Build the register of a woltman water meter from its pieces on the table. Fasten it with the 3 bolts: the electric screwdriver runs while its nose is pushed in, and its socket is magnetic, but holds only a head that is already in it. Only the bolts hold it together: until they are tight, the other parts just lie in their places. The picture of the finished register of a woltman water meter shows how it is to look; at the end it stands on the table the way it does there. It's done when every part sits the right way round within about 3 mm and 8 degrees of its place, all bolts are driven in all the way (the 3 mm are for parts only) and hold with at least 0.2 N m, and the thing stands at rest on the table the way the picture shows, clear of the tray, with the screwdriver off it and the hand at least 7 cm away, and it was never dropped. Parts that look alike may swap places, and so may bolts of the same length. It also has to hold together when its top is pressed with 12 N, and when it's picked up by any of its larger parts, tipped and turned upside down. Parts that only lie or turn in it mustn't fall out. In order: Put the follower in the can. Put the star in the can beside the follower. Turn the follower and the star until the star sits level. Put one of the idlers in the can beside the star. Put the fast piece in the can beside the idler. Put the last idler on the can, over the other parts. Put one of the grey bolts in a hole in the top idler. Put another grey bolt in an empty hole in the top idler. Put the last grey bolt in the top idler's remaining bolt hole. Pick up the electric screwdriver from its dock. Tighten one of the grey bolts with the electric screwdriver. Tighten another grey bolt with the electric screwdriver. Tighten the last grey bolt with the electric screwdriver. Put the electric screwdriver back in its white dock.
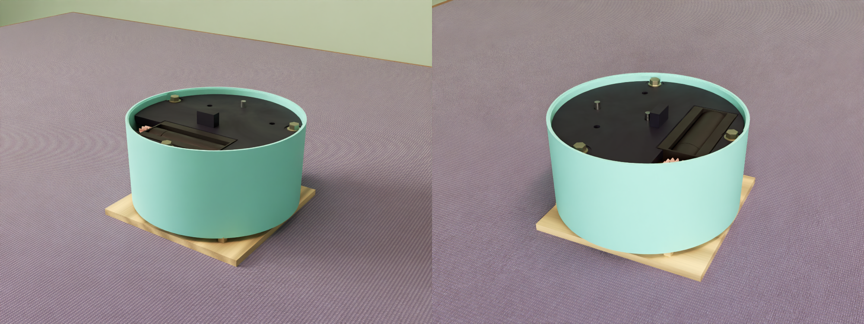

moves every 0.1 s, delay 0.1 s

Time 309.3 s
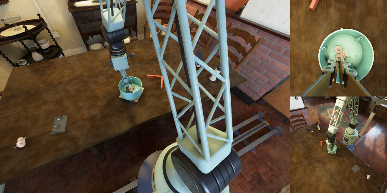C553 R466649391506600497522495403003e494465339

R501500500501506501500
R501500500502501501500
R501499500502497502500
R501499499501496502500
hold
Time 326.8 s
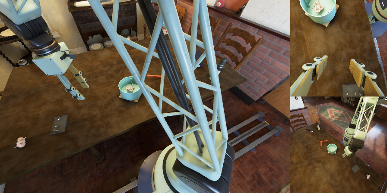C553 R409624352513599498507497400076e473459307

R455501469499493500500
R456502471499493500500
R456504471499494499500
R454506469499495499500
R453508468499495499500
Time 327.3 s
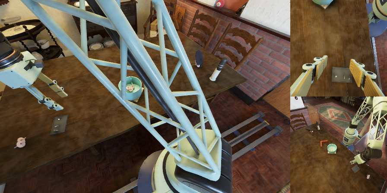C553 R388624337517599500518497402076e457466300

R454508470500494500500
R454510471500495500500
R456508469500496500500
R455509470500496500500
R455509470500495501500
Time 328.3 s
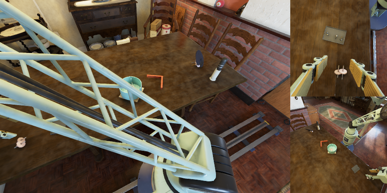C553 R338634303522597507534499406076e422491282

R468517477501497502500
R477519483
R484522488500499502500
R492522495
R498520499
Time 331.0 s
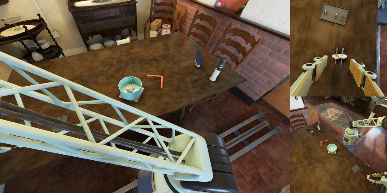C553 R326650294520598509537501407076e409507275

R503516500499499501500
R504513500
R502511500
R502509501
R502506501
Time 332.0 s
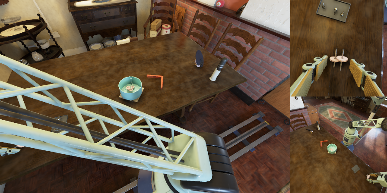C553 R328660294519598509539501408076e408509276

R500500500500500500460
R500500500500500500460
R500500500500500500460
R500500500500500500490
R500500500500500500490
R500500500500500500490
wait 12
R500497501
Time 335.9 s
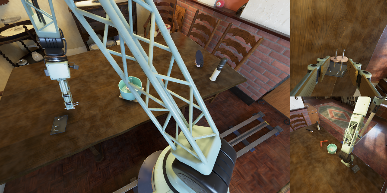C553 R388642346494591460551468420058e457479330

R540505539497504509500
R540507537498504509500
R541507536499504508500
R541508536501504508500
R541510536501505508500
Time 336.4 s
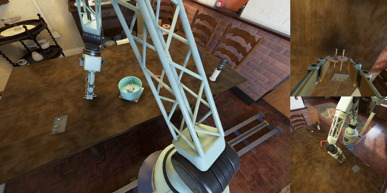C553 R412645368472585455550473418058e476478347

R539512533502505508500
R535513529502504507500
R527514522503503504500
R518516517503503502500
R510515509
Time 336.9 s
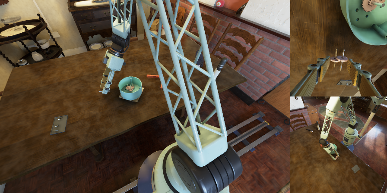C553 R428651383458581460547481414058e492481362

R504513503
R500509500
R499506500
R499503499500500500500
R500501499
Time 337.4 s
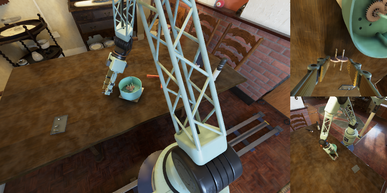C553 R431657386457582462546483413058e492484366

hold
hold
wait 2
R499501501
R499502501
R500503500
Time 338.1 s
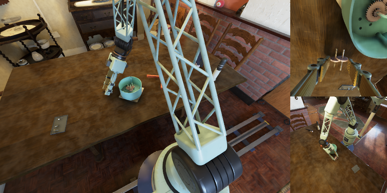C553 R431657386457582462546483413058e492484366

R501502500
R501502500
R500502501
R499503501
R500503500
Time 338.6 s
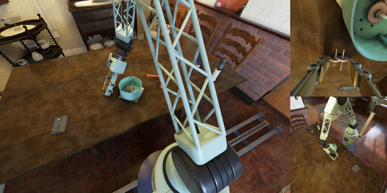C553 R431659386457581461546483413058e492485367

R500500500
hold
hold
hold
hold
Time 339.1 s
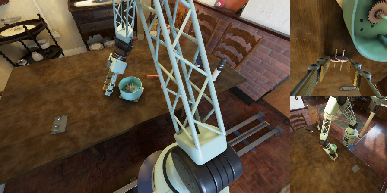C553 R431659386457581461546483413058e492486367

hold
hold
R500500500500500500517
hold
hold
hold
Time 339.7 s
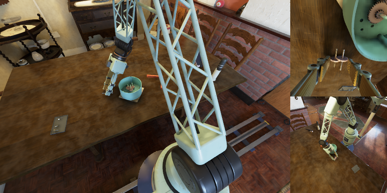C553 R431659386457581461546483413062e492486367

hold
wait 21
R500499501
R502496502
R504492504
R506488506
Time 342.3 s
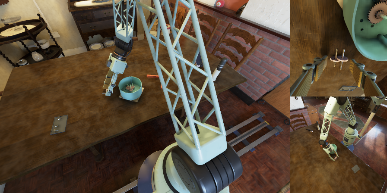C553 R431659386457582461546483413075e493485367

R506485506500497500500
R505483505501493500465
R501485502501488499500
R496487499501483499500
R491492494502477497500
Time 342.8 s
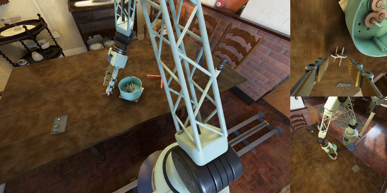C553 R434651389459582460551484416066e495482364

R487495489502472496500
R484497487503469494500
R485498489503468493500
R485498489503468492500
R485500490502468490500
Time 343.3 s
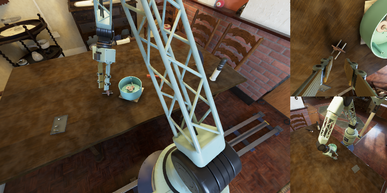C553 R428647384490586450586482452040e479485360

R485500489502469489500
R485502490503470488500
R486502490504470487500
R486503490504470485500
R486503490504471483500
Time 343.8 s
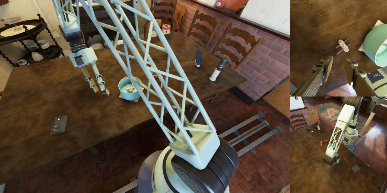C553 R421647379532586461594466503040e455493350

R485503489504471482500
R484503490504471482500
R484504490505472481500
R485505491506473479500
R486505491506474478500
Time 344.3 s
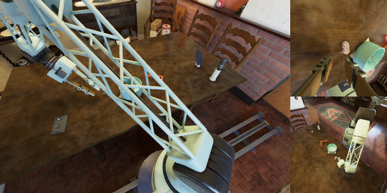C553 R413647375568573493568440542040e429506334

R488506492506477480500
R492507494506480482500
R498508497505484485500
R504509501504488489500
R510509504503492494500
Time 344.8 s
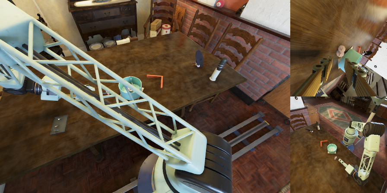C553 R409650372584546528526420554040e410523318

R513509505501496497500
R511507504
R508505503500500500500
R505502502
R502501501
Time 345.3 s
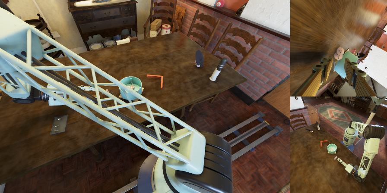C553 R414654374585540535517417553040e408526317

hold
hold
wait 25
R500500500500500500482
R502501501
R505503502
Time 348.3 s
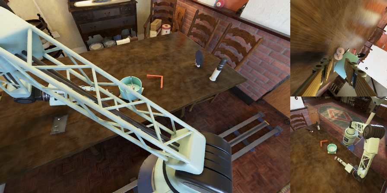C553 R414654374585540535517417553040e408525317

R508505503
R510506504
R510506505
R510505505
R510505504500499501500
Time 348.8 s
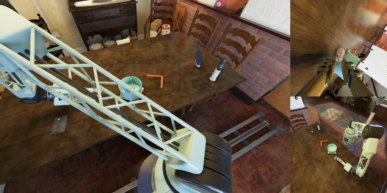C553 R418657376585540535517417553022e409526319

R510505503
R507504502
R504502502
R502501502
hold
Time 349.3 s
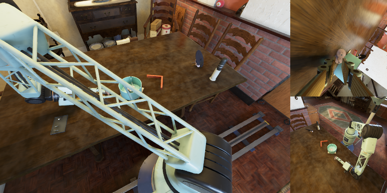C553 R423659378584541536517417553022e410525321

hold
R500500500500500500478
hold
hold
hold
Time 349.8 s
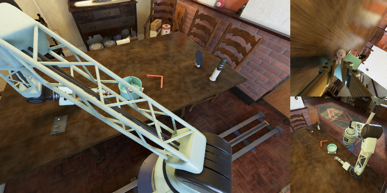C553 R423659378584541536517417554016e410525321

hold
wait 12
R500499500
R500496500
R500492500
R501487500501501501500
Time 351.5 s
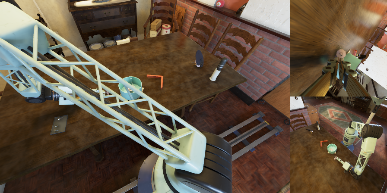C553 R423658378584541536517417554003e410524321

R502482501503503503500
R504477502506506506500
R505475503509509509500
R507475503511512513500
R509475502514515515500
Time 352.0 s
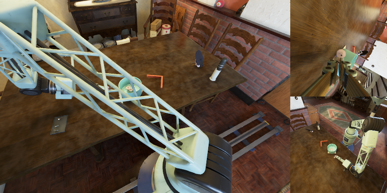C553 R425647379582547533532415542003e417514321

R511477502516518517500
R510479503516520517500
R511479503516521517500
R511479504516522517500
R511480503516522517500
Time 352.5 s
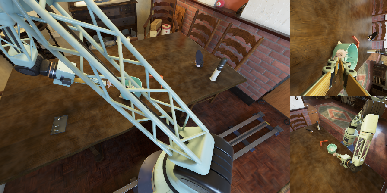C553 R430637380576561523562422504003e433495323

R510481503515523516500
R511482503515524515500
R512484503514524514500
R510486504514524514500
R509487504513525513500
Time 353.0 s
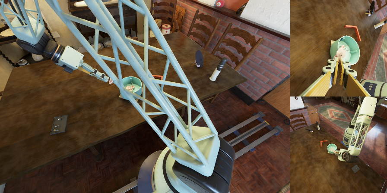C553 R437626382562578513572451450003e452479323

R510488504513526513500
R510488504512526512500
R510489503512527512500
R510490503511527511500
R510491503511528511500
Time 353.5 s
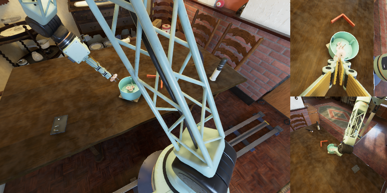C553 R442620384547588507544483412003e468468322

R510493503510528510500
R510494503509528510500
R511495504509528510500
R511495504509529509500
R510496504508529509500
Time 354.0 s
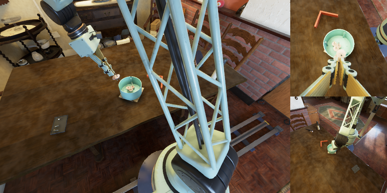C553 R447617385534594503500503400003e482460321

R510497504507529508500
R510499504506530508500
R509500503506530507500
R510502504506530507500
R510502504505530507500
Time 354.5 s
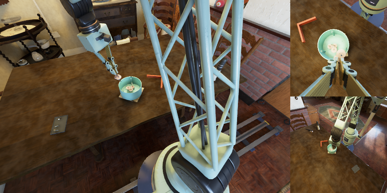C553 R452617387521598500445512417003e492456319

R512503503504530507500
R511504504504530506500
R510506504503531506500
R509507504503531505500
R510508503502529505500
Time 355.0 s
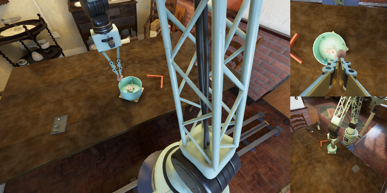C553 R457619389509600499408508462003e500453320

R509511503502527504500
R508514504502523504500
R506518503501518503500
R505519502501512502500
R503519501500507501500
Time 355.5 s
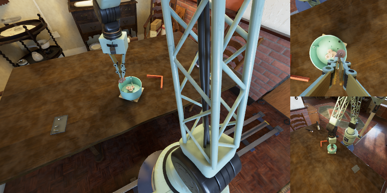C553 R461627391501600500401501510003e503454323

R502516500
R500511500
R500506499501500500500
hold
R500500500
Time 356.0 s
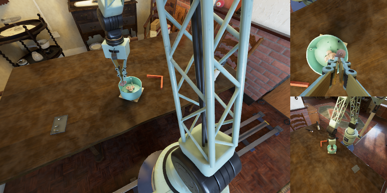C553 R462634391501600500401500514003e501456328

hold
hold
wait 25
R500501500
R499503499
R499507499
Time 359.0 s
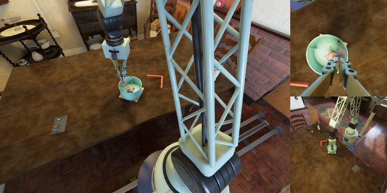C553 R462634391500600500401500514003e501456328

R500512499
R500515499499500501500
R499515499
R499514500
R499511500
